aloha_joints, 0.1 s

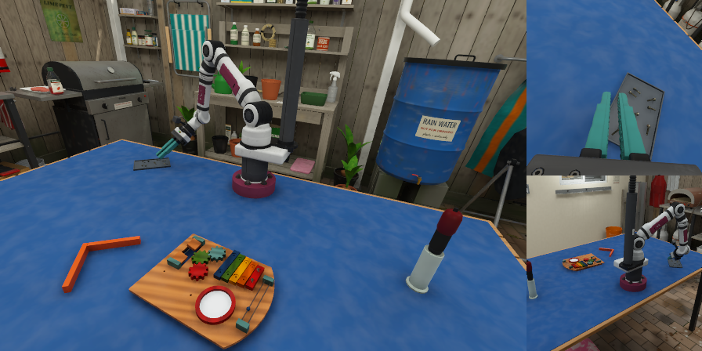R joints 113 47 118 73 60 -11, 26 -422 61, 66 -45 -60, -44 -88 18, 10. Camera 786 292 485, -85 -28 -46, -34 94 7
[1.977, 0.827, 2.062, 1.279, 1.055, -0.190, 0.12]

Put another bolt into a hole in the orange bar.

[2.077, 0.882, 2.017, 1.310, 1.074, -0.066, 0.12]
